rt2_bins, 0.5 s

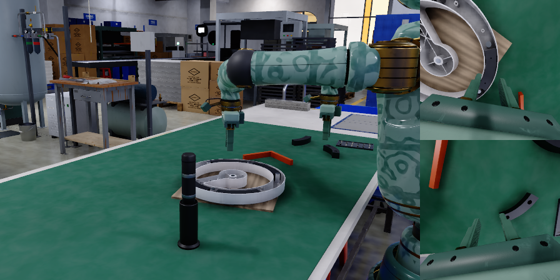R 461 -182 93, -1 0 -100, 40 -92 0, 43. L 591 206 93, 1 -1 -100, 77 -64 1, 38. Base. Camera -244 1053 417, 72 -65 -25, -67 -74 1

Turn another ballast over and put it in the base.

0 128 105 126 128 127 60 147 128 128 129 128 128 128 168 128 128 128
